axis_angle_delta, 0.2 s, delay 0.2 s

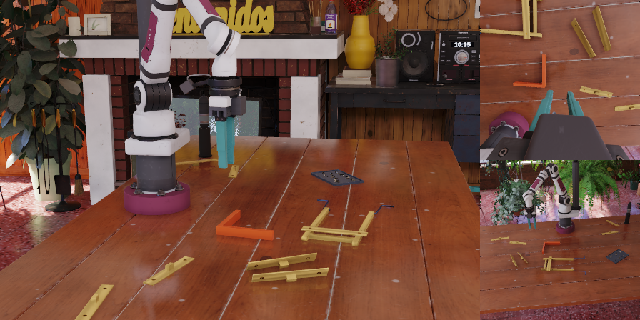R 247 -265 192, 0 2 -100, -16 -99 -2, 28. Camera 556 -1611 514, -20 95 -23, 98 20 -1

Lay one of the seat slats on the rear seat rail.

position: -3.9 -7.2 -7.2; rotation: -0.26 0.05 -0.96 3.8
